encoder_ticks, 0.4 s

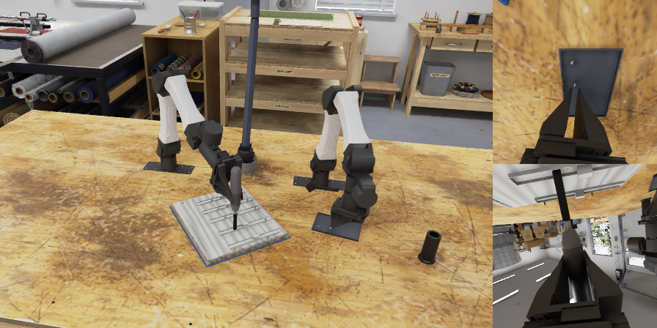R joints 44 7 124 -23 90 0, 417 42 137, 68 66 -30, -70 72 0, 31. L joints -16 12 112 56 90 51, 342 344 30, 0 0 -100, -91 40 0, 11. Camera 1373 222 798, -86 -14 -49, -17 99 2
2545,2123,3462,1783,3067,2046,31,1871,2185,3325,2682,3074,2623,11

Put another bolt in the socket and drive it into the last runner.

2545,2123,3462,1783,3067,2046,27,1871,2203,3341,2648,3074,2623,11
